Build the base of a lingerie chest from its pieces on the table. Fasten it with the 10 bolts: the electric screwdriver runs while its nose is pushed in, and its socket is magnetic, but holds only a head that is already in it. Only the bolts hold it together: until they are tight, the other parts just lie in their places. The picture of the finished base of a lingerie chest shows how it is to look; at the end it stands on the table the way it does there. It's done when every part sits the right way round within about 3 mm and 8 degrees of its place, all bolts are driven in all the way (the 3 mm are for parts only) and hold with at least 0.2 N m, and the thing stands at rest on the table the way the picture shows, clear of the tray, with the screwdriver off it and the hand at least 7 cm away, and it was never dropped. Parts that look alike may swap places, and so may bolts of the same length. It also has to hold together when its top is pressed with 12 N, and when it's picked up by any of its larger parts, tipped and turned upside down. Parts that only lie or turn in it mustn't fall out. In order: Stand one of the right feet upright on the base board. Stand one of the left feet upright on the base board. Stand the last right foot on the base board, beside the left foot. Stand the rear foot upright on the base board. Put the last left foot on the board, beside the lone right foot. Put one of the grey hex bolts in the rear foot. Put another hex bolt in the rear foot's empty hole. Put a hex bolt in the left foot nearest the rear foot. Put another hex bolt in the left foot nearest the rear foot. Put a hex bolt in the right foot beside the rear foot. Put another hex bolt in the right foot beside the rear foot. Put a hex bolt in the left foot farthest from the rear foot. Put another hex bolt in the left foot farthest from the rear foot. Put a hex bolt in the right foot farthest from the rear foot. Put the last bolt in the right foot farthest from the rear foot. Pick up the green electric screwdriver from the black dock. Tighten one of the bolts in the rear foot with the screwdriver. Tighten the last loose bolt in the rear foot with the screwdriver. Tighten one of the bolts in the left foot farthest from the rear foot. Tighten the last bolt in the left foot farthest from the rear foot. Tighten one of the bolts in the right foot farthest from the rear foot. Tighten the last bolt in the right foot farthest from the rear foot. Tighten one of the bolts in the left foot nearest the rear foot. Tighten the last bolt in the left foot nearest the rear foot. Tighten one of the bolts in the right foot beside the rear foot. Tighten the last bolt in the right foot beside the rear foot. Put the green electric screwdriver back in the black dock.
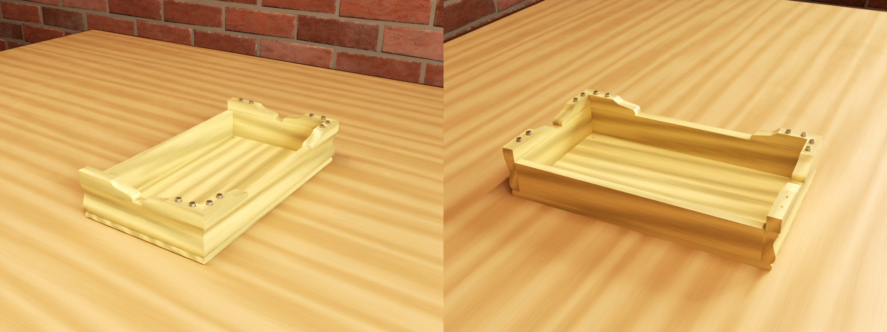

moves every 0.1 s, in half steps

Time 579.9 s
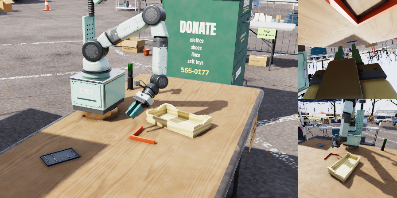C519 R476666653437566459555500416028e505548695

R445506430512548476500
R443510432509546476500
R441510430507546477500
R439508430507546477500
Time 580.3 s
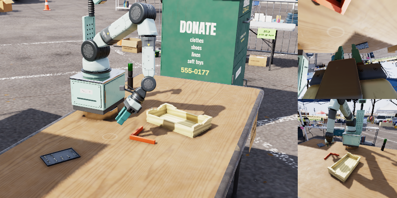C519 R465667640439578483526500404028e490544671

R435510431504546475500
R431512432500546476500
R431512434498546476500
R430514436496546474500
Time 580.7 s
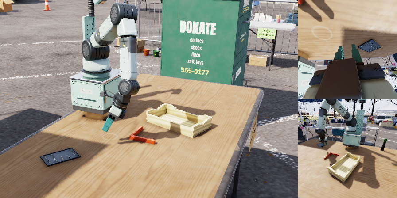C519 R449670623455589506487500401028e469543652

R430516438494544475500
R432518440492544477500
R428518440490546477500
R429516444489544479500
